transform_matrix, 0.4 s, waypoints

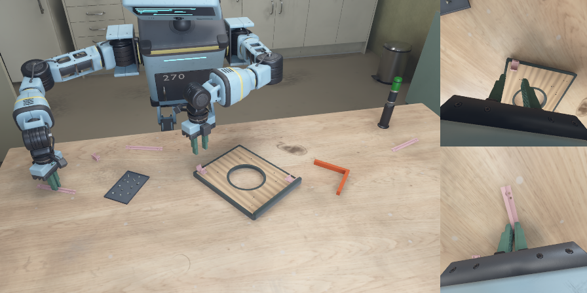R 513 -520 15, 1 0 -100, 91 -41 1, 6. L 543 2 130, 1 0 -100, -55 84 0, 33. Base. Camera 1522 -96 876, -79 14 -60, 18 98 -1
right matrix: 0.408 0.913 0.012 0.513 0.913 -0.408 0.003 -0.520 0.007 0.010 -1.000 0.015; gripper: 0.006
left matrix: -0.838 -0.545 0.006 0.543 -0.545 0.838 0.003 0.002 -0.007 -0.001 -1.000 0.130; gripper: 0.033
base: 0.000 0.000 0.000

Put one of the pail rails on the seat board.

right matrix: 0.408 0.913 0.011 0.514 0.913 -0.408 0.002 -0.519 0.006 0.009 -1.000 0.021; gripper: 0.005
